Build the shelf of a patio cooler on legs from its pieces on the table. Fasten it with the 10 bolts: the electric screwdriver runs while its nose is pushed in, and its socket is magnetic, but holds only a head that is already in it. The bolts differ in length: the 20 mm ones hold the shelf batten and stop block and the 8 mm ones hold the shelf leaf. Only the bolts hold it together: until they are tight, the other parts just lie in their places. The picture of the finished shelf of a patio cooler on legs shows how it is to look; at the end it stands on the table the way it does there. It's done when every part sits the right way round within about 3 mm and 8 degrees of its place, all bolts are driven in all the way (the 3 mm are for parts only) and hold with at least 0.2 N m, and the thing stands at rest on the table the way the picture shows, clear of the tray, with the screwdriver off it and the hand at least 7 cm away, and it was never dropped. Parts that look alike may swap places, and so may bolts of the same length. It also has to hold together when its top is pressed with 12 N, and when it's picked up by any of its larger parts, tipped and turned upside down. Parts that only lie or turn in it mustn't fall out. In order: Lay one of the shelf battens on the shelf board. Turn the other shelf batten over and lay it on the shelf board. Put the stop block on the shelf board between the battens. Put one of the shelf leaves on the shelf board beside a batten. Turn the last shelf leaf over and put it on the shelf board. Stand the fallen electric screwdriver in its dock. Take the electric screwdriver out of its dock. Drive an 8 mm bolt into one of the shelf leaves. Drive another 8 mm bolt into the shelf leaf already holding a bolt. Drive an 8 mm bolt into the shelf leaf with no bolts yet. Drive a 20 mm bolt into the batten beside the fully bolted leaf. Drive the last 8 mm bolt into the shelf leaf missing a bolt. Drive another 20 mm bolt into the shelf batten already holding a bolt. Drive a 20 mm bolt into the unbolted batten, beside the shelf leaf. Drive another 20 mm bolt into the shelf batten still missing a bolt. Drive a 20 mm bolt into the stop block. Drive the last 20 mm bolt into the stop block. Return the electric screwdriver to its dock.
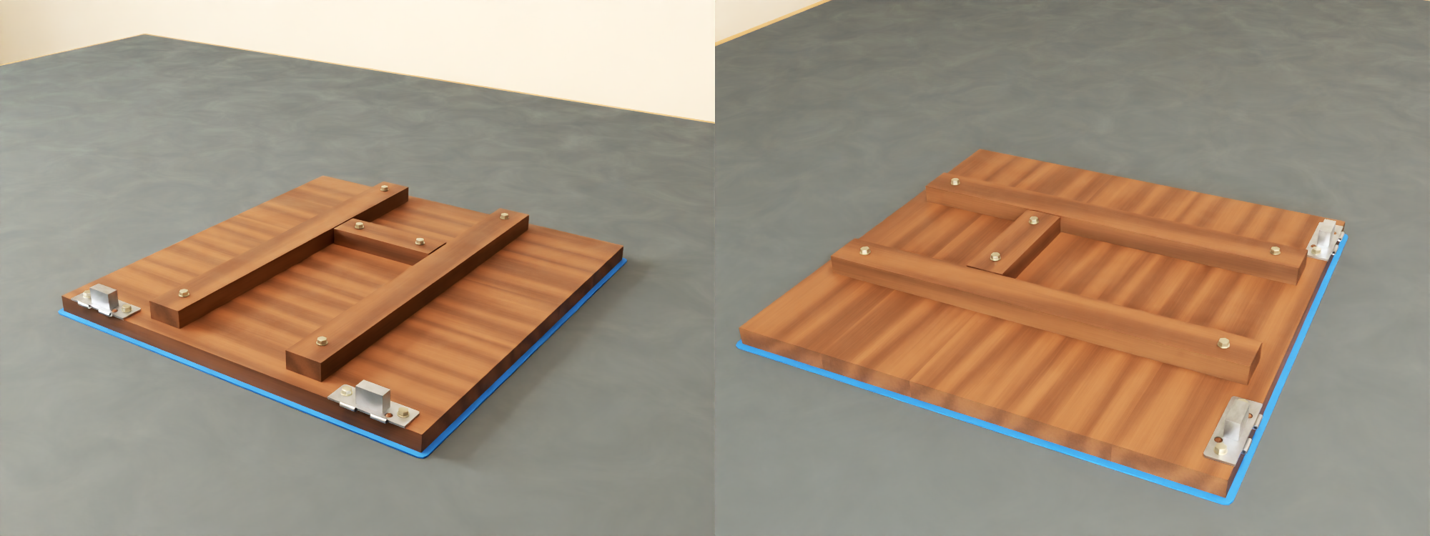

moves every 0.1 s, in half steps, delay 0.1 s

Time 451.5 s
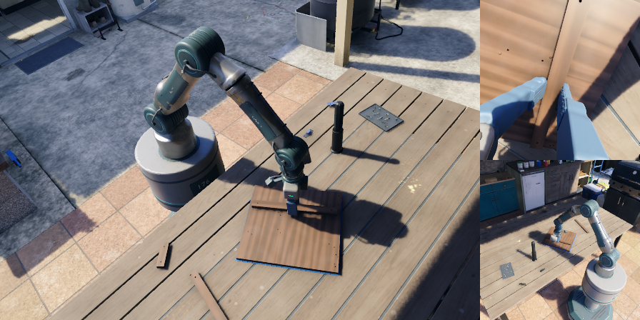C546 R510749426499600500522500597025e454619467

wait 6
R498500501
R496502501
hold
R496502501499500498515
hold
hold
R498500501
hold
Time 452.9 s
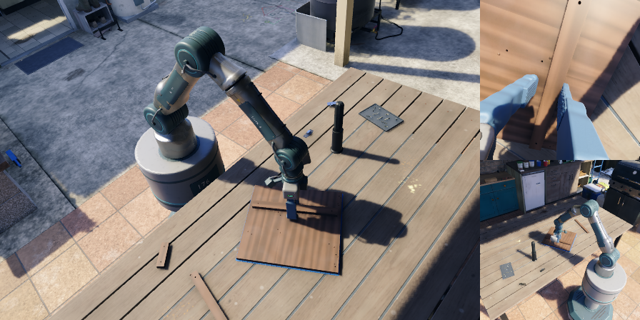C546 R509749426499600500522500597039e454619467

R499498504
R501496510
R501496510
hold
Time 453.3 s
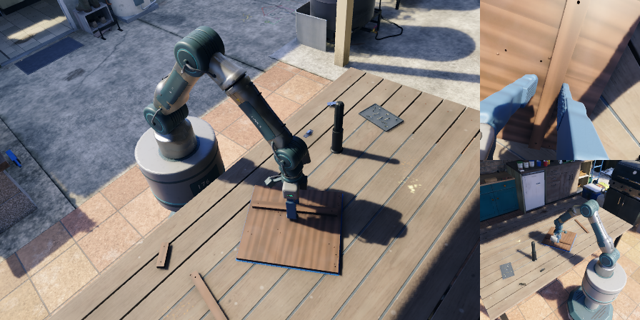C546 R509749427500600500522500597040e454618468

hold
hold
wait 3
R498486501
R496472501
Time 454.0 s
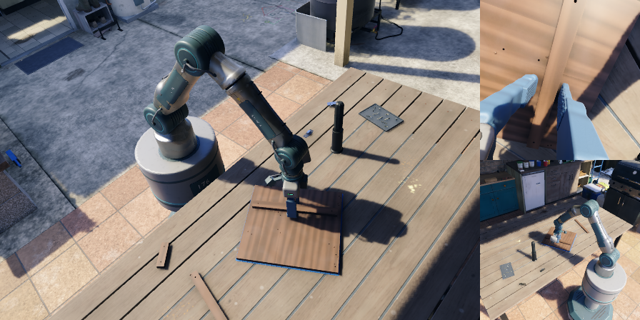C546 R510749427499600500522500597040e454618468

R486466503
R471472508
R451478510
R435480514
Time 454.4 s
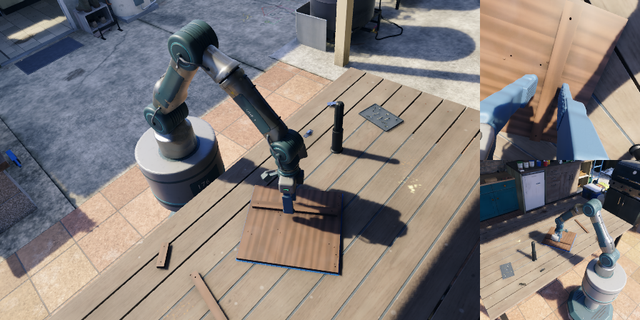C546 R506743428500600500522500597040e450615470

R429480514
R433480514
R447484512
R460488507
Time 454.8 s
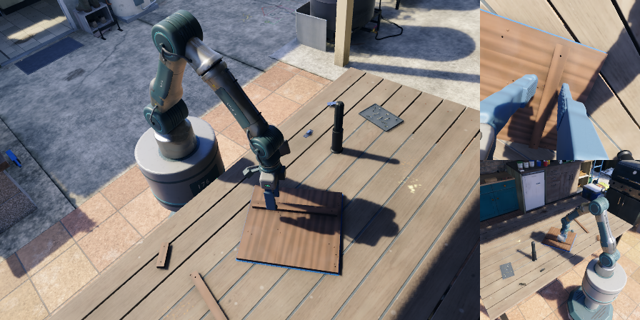C546 R492739431500600500522500597040e441608474

R476494504
hold
hold
hold
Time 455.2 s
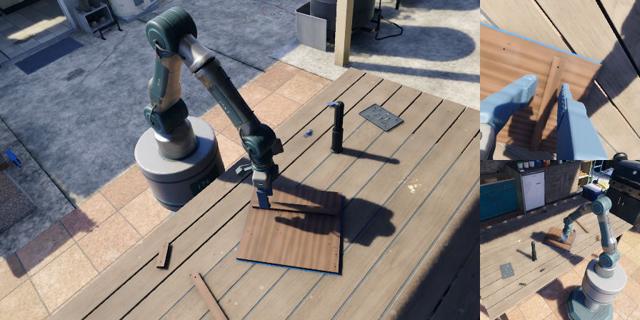C546 R488739431500600500522500597040e437606476

hold
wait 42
R495496497500502500500
R482496483500506500500
R465498465500512500500
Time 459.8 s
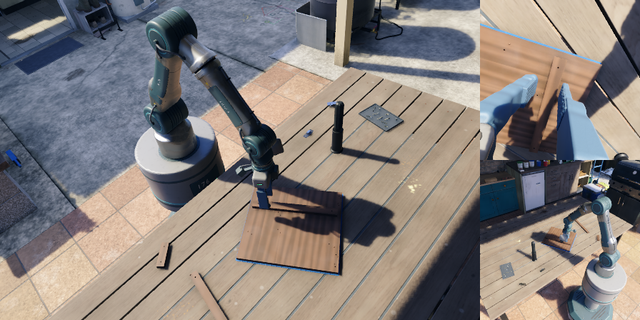C546 R488738431500600500523500597040e437606475

R448498446500520500500
R437500433500524500500
R430500425500526500500
R429500421500528500500
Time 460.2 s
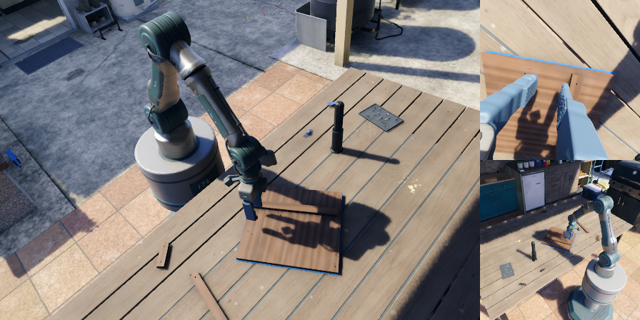C546 R477739419500600501537499593040e434607471

R428500419498528501500
R426500419498528501500
R426500419498528501500
R426498419499528503500
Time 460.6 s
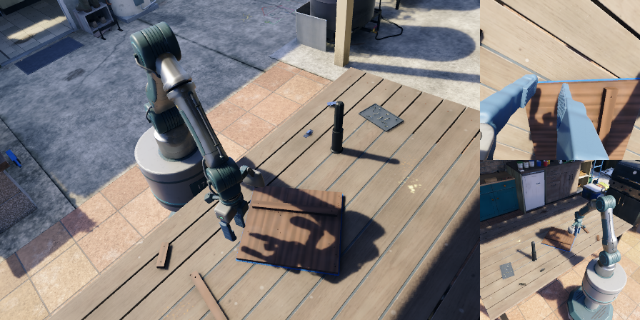C546 R462739402501600501555499583040e428609462

R426498419499528503500
R427498417498528501500
R429498416496528501500
R432498419497528503500
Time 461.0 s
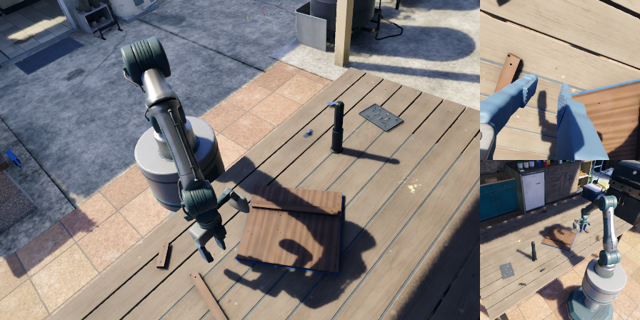C546 R447739384501600501571498570040e422612453

R438502428499524503500
R444508441498520501500
R459516459498514501500
R475518475
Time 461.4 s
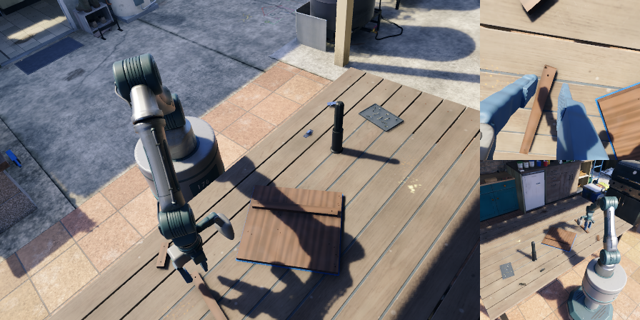C546 R435741370501600501582499558040e417618444

R490512491
R497502499
hold
hold
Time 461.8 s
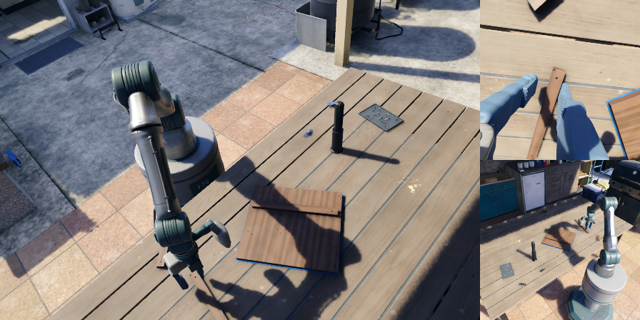C546 R432743368500600501583500556040e416620441

hold
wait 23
R502502506
R504514511
R505524515
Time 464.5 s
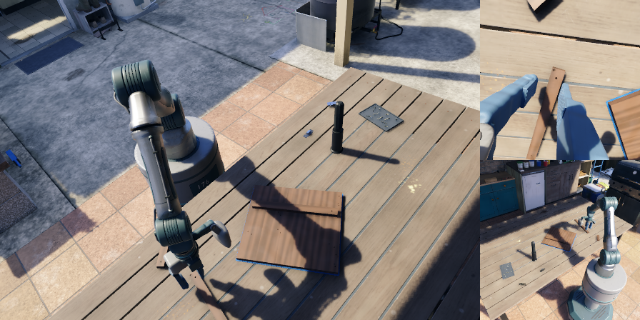C546 R433744368500600500583500557040e416620441

R502526512500502500500
R501522508
R499520504
R499514503
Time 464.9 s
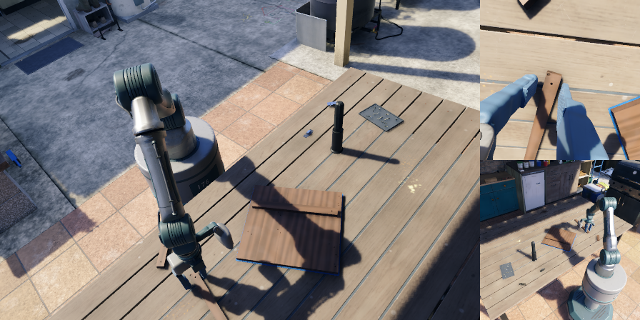C546 R433750370500600501583500556040e417621440

hold
hold
R501496504
hold
hold
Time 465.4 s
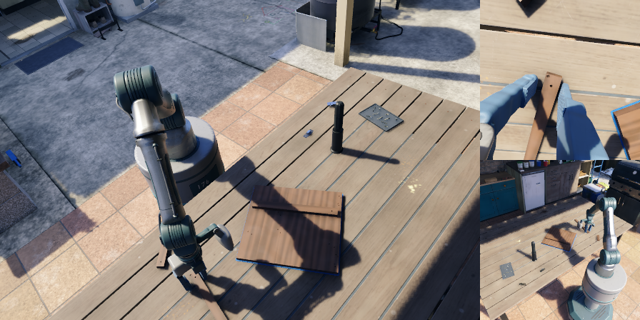C546 R433751370500600500583500556040e417622439

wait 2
R498498501
R496500501
R496502501
R496502501
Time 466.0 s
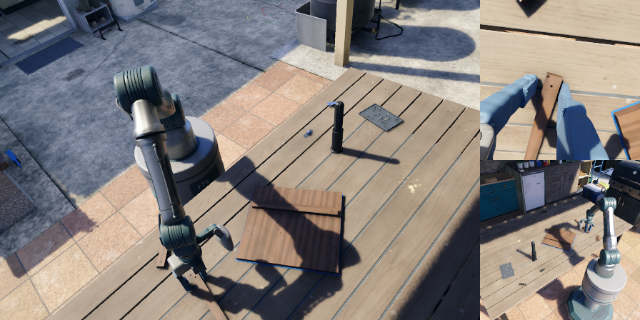C546 R433752370500600500583500556040e417623438

R498502501
R498504501
R501504502
R501498502
hold
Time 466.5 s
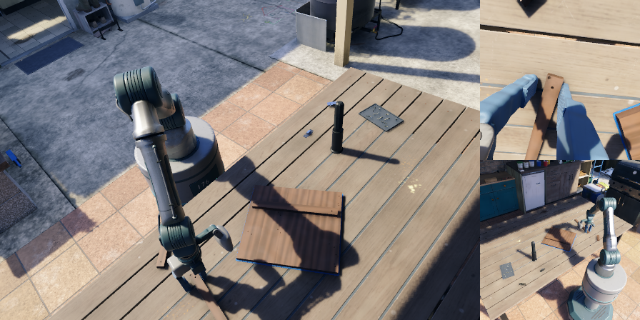C546 R432752370500600500583500556040e417623438

hold
hold
hold
hold
R499498503500500500460
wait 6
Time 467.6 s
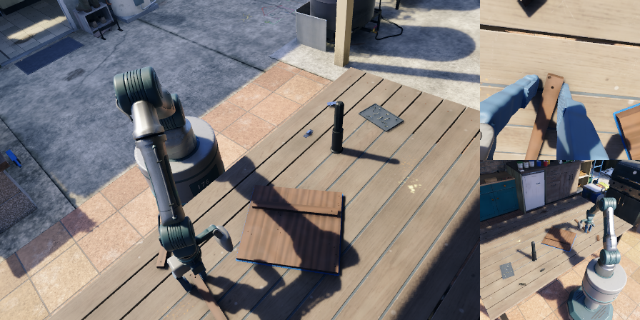C546 R432752369500600500583500556025e417623438

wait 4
R501498502
hold
hold
hold
R501490502
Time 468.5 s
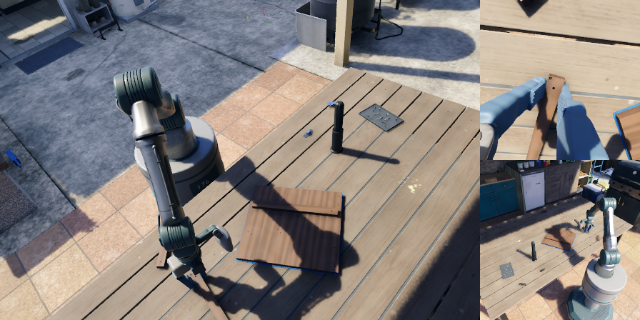C546 R432752369500600501583500556025e417623438

R501470502500498500500
R498450501503496501500
R494438496509490508500
R488438489517484513500
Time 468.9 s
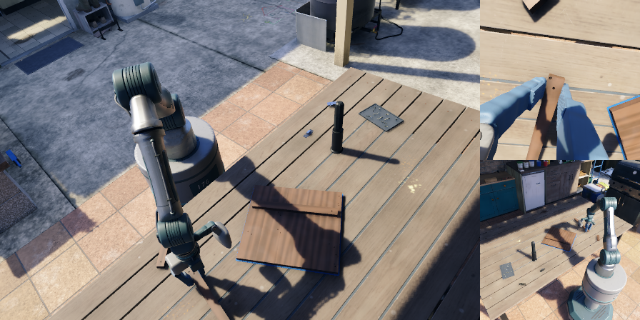C546 R432746369499600502582500558025e416621440

R487436486521478518500
R485436486521476518500
R487436487520476521500
R487436487520478521500
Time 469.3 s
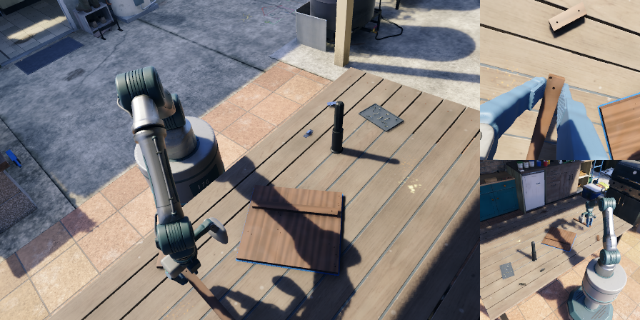C546 R429733366486598515572499570025e418623438

R487436487518478523500
R487436486518478523500
R487436486517476524500
R487436486517476524500
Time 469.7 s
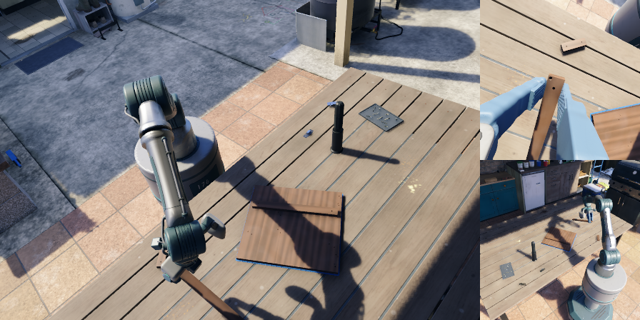C546 R427720363468592524559499580025e422628434

R485438486515478526500
R484444484513478527500
R485448482513476527500
R483450482512476528500
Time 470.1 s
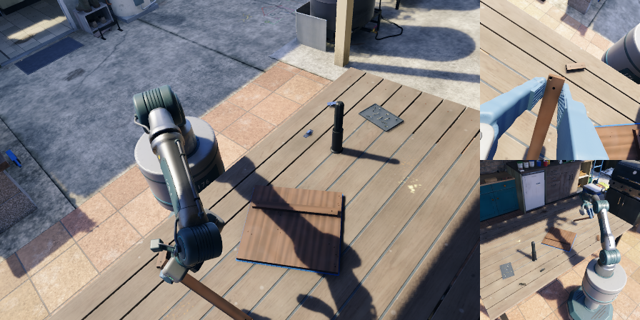C546 R424708359448581527545499589025e427634431

R485452482512476528500
R485452480510476528500
R487452479508476529500
R487450481505476528500
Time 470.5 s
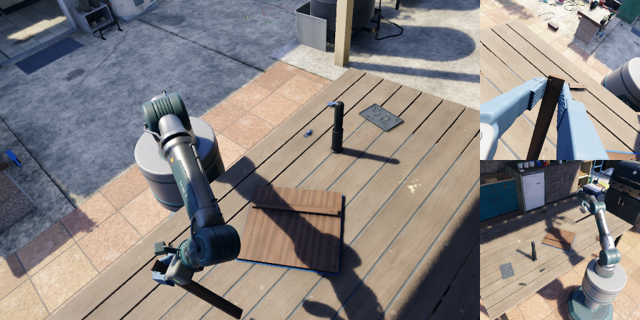C546 R420698354430568522529499596025e431639428

R487450481505476528500
R487452481505478528500
R488458479504478530500
R487462479502476531500
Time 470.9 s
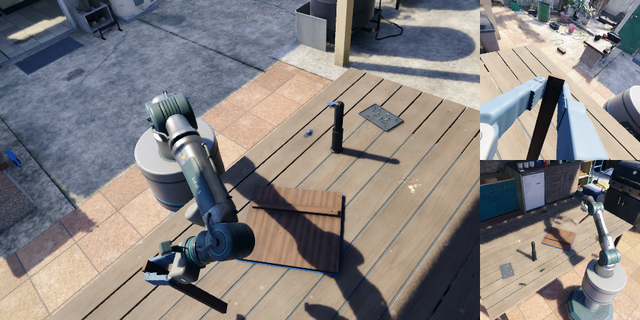C546 R418689349415552512513499599025e435640429

R487468481501476529500
R490470482501476527500
R491474480499476528500
R489476480497476528500
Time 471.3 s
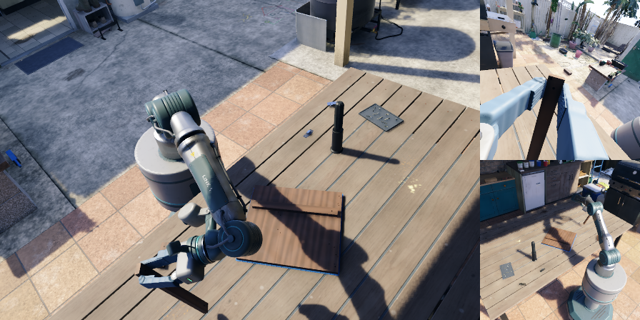C546 R415683344405533497496499600025e437639431

R488478479497476528500
R491478480497476528500
R493482479494478527500
R494490481493478528500
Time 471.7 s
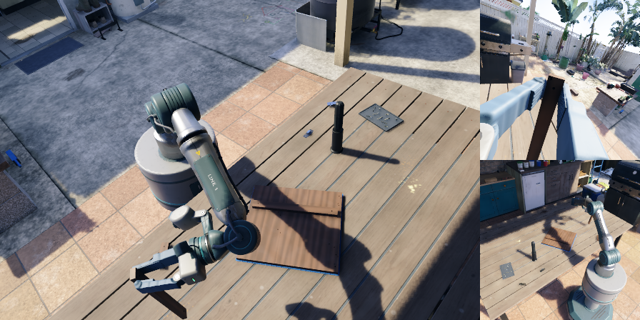C546 R413679339403512479479499598025e437636433

R491500480493476528500
R491510480492476526500
R491520480489478525500
R494528481489478525500
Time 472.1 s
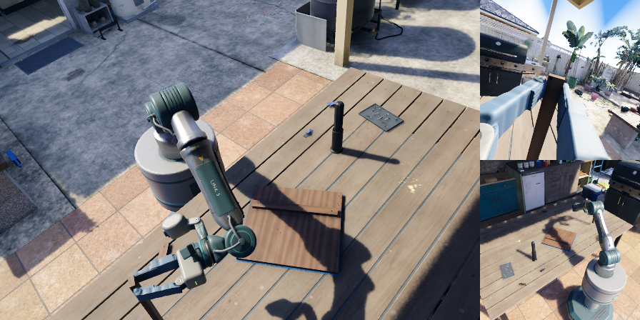C546 R411680334407492463463499593025e436636433

R495528485491480522500
R496522489491484518500
R497520492494488513500
R497518497496492508500
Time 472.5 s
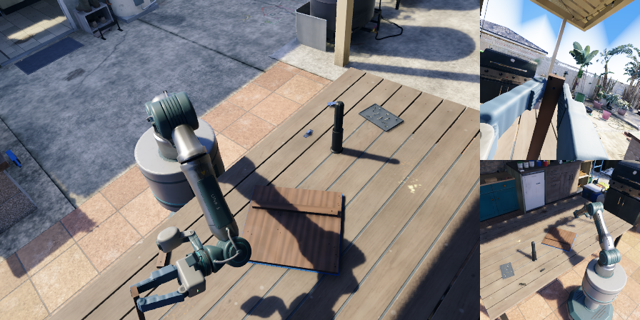C546 R410686331415476453451499587025e436640429

R498518501
R499514503
hold
hold
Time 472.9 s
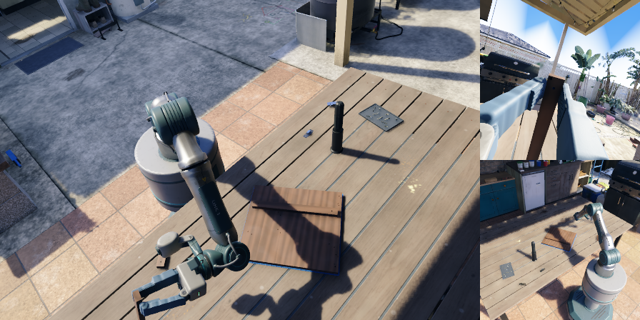C546 R410689330417473451449499586025e436643427

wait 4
R501502504
R510506509504500492500
R518510515508500485500
R529518522513500477500
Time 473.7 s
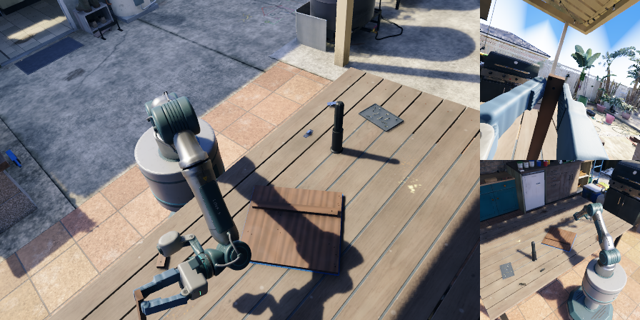C546 R411690331417476451449499586025e436643428

R537522528518500471500
R542526530521500468500
R543528528521500468500
R543528526519500468500
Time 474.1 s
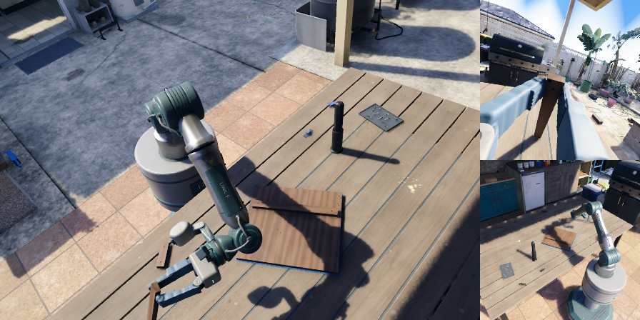C546 R419694336414498449449499586025e439636434

R538526525518500471500
R532524521516500473500
R528522520515500476500
R527524518515500476500
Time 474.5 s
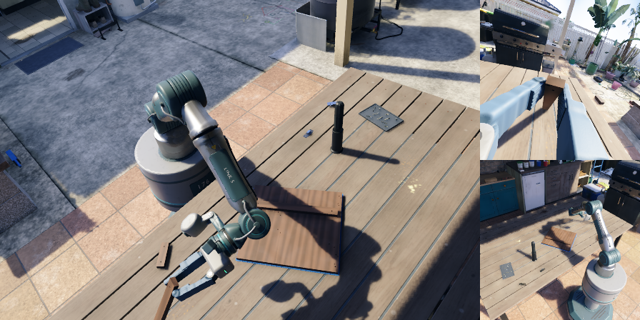C546 R427700341416520450449499586025e441632439

R527526518514500474500
R527526518514500474500
R525528517515500476500
R525528517515500476500
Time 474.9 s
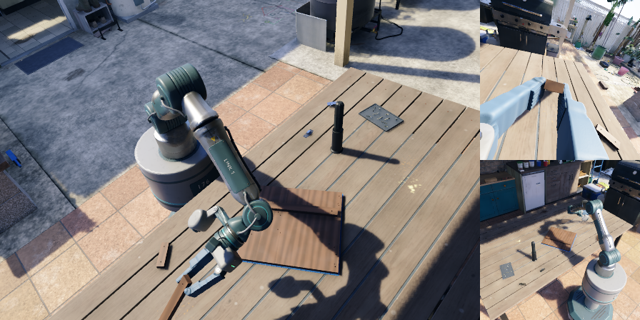C546 R433706344421539453449499586025e442629442

R525530519514500474500
R525530517514500474500
R523530518514500474500
R522532516516500473500
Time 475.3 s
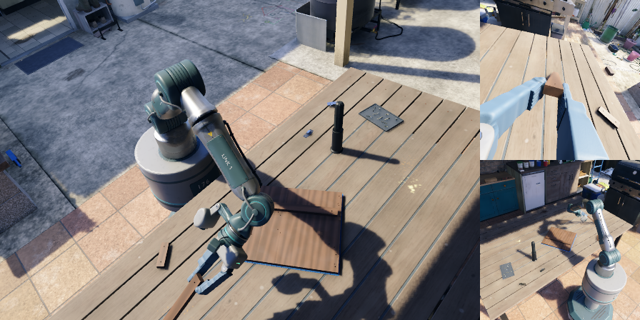C546 R438712347428556458449500586025e441627444

R522534514516500473500
R519534513516502473500
R519536513514502474500
R517536513515500476500
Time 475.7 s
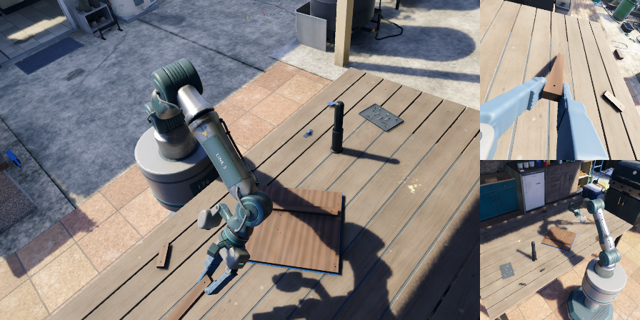C546 R443720350439571465449500586025e440626444

R515534514515498476500
R515536514516500473500
R517538513516500473500
R517538513514500474500
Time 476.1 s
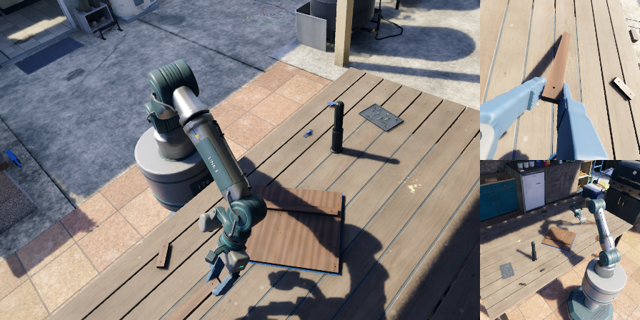C546 R447727353452583472449499586025e438625443

R515536512515500476500
R513538513514500474500
R512540511516500473500
R510538509514500474500
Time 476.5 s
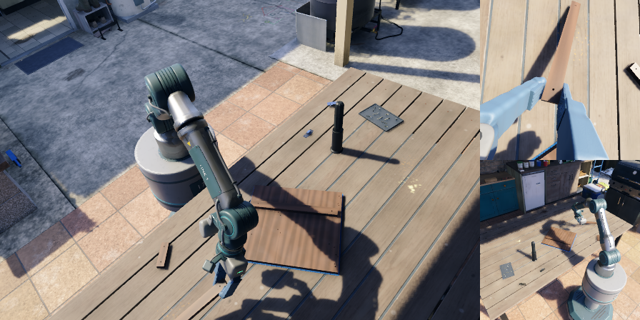C546 R450736355467593481449500586025e435626441

R509536508515502476500
R510540509516502473500
R509544508516500471500
R506542506516500473500
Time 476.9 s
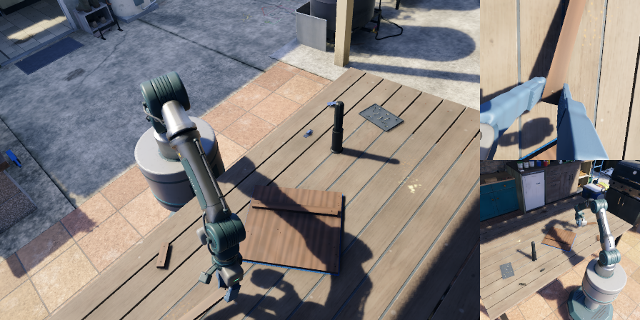C546 R453744356484598491449500586025e432629437

R506536506515500476500
R506526506511500482500
R504514505506500487500
R501506504504500492500
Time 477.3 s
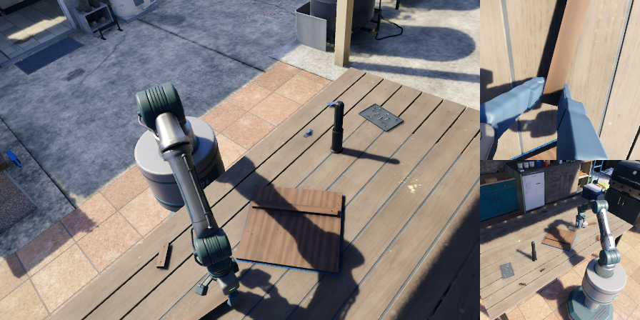C546 R454751356498600499449500586025e429633432

hold
R499498503
hold
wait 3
R501500504
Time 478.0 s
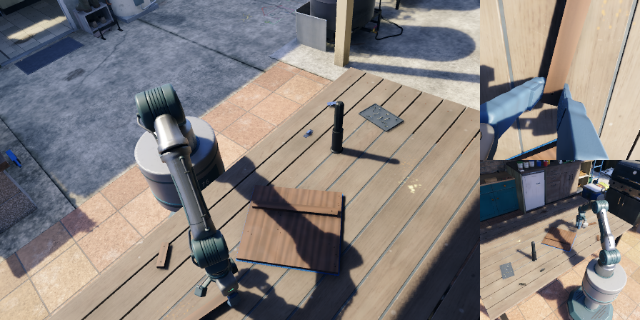C546 R454752356500600500449500586025e428633431

R501502504
R501504504
R499496503500500500500
hold
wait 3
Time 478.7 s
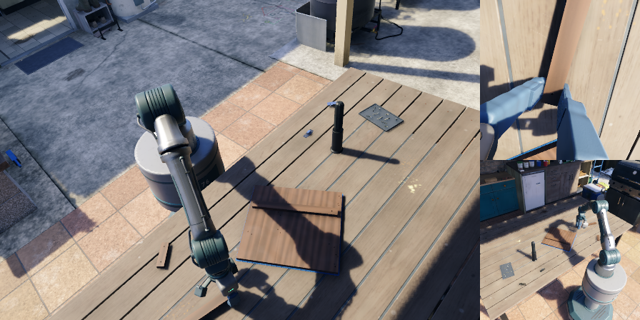C546 R454752357500600500449500586025e428633431

hold
R501498504500500500515
R501498504500500500513
hold
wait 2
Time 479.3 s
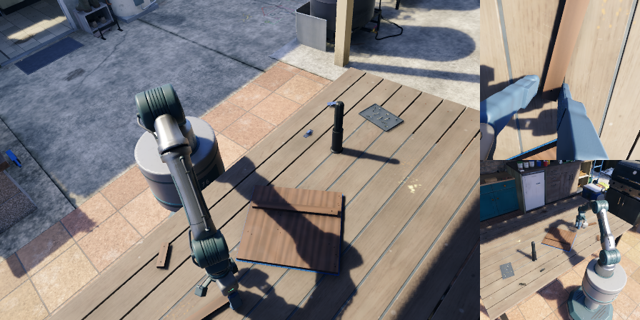C546 R454752357500600500449500586038e428633431

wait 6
R499496503
R496494506
R494486508
R496476506
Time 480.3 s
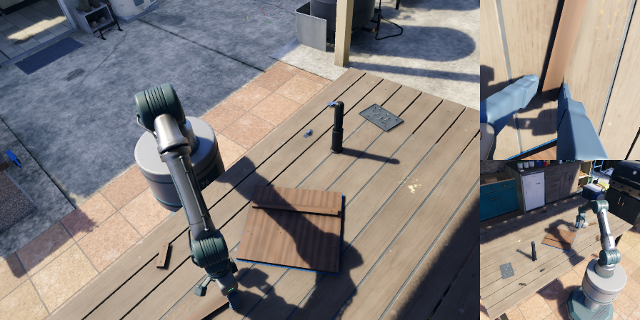C546 R453752357500600500449500586038e428633431

R499468503
R499468503
R499476503
R499488503
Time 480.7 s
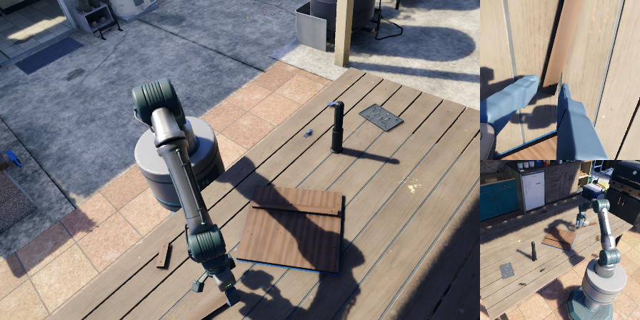C546 R453746357500600500449500586038e427630434

hold
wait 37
R499496503500500500505
R493486498
R484472491
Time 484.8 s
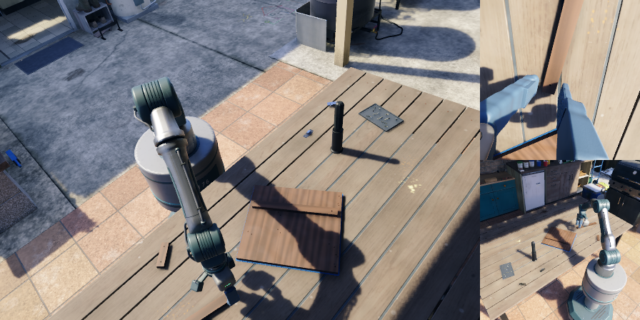C546 R453746357500600500449500586038e426630434

R463468479
R442478465500500500497
R426490456
R420494451
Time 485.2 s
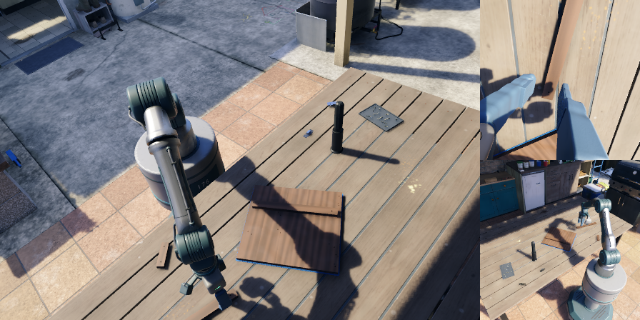C546 R446741353500600500449500586043e423630433

R418496452
R416496452
R417498454
R416496452
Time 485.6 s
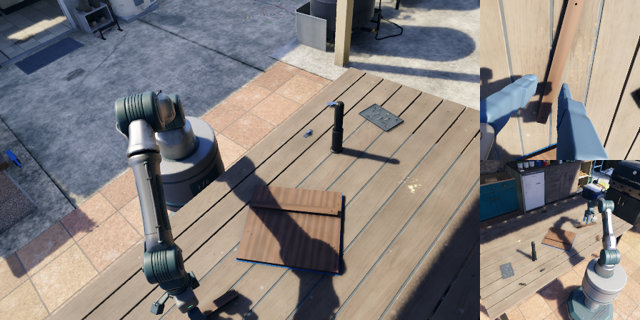C546 R429741342500600501449499586040e414635427

R421498455
R430504461
R448510471
R464516482
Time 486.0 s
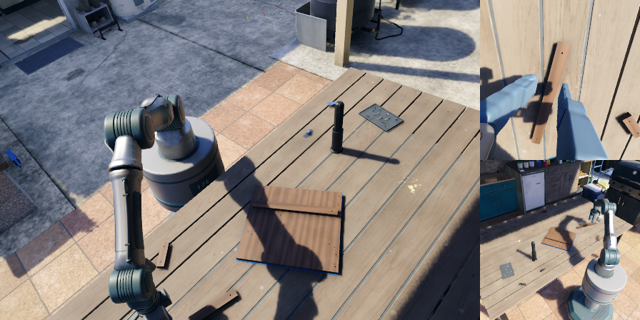C546 R412741332501600501449500586040e407642421

R482512491
R492504496
hold
hold
